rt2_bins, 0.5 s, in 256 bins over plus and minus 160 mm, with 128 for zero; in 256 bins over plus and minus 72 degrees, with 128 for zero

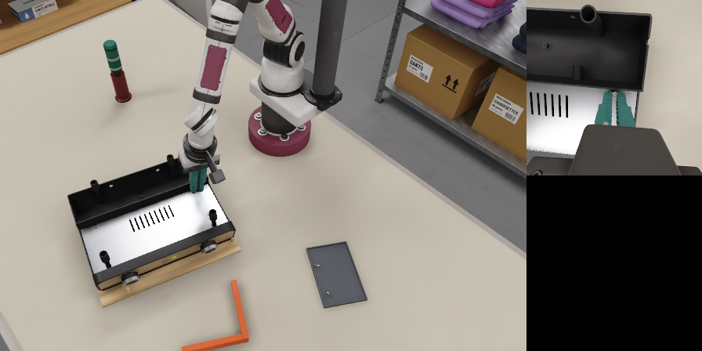R 317 57 77, 3 -17 -99, -96 28 -8, 5. Camera 692 695 970, -44 -48 -76, -75 66 1

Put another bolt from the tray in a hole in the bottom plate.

0 128 127 127 122 129 128 255
